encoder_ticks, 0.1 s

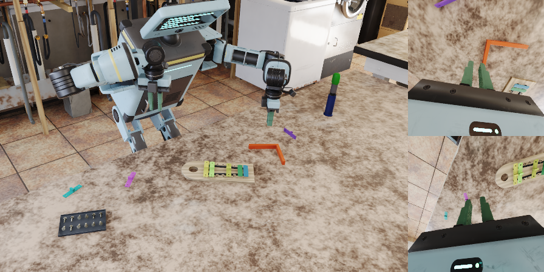R joints 144 56 -83 122 -66 105 -66, 399 -246 266, 0 -1 -100, 70 72 0, 20. L joints 114 41 -75 95 85 -101 101, 552 229 115, 0 0 -100, 75 -66 0, 14. Torso joints 328. Base. Camera 1480 -896 915, -66 54 -53, 62 78 3
3691,2684,1108,3430,1302,3238,1297,20,3346,2519,1200,3131,3013,904,3198,14,328,0,0,2048

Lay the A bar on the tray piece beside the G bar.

3677,2744,1097,3454,1278,3235,1360,20,3336,2563,1208,3135,3011,905,3157,14,328,0,0,2048
